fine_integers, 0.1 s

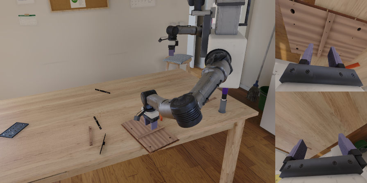R 330 -401 291, 0 0 -100, 0 -100 0, 94. L 371 322 78, -3 -3 -100, 74 -67 0, 45. Base. Camera 176 1302 763, 23 -87 -43, -97 -24 -4
33045,-40130,29095,-31406,-38,27,9400,37133,32174,7800,28589,12726,-591,4549,0,0,0

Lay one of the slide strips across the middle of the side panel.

33044,-40123,29096,-31376,-32,-5,9400,37345,31811,7803,28985,12152,75,4549,4,-3,-1
